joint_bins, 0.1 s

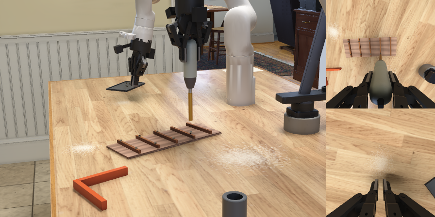R joints -42 27 -13 128 -12 17 55, 400 -483 80, 22 6 -97, 22 -98 -1, 10. L joints 35 22 -23 94 9 67 10, 327 -8 244, 0 0 -100, -94 -35 0, 36. Camera 678 1230 450, -21 -94 -27, -97 22 -3

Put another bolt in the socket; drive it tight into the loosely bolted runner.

136 128 138 126 127 130 116 30 128 128 128 128 128 128 128 77
